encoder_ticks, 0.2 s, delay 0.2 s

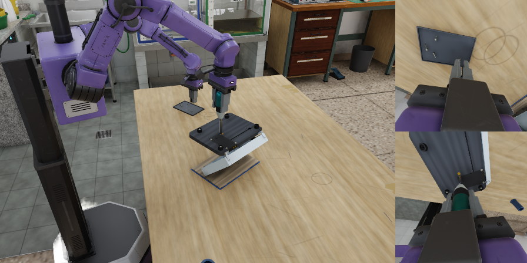R joints 156 10 -10 98 12 -69 -1, 494 -355 295, -5 0 -100, 17 -98 -1, 35. L joints 107 0 22 62 -12 -58 64, 606 128 70, 0 0 -100, 39 -92 0, 7. Torso joints 763. Base. Camera 7 -1210 827, 35 76 -55, 90 -43 -1
3818,2161,1935,3164,2189,1260,2042,35,3261,2043,2296,2750,1908,1391,2779,7,763,0,0,2048

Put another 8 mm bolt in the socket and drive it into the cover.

3827,2160,1931,3176,2185,1267,2037,1,3261,2043,2296,2750,1908,1390,2779,9,763,0,0,2048
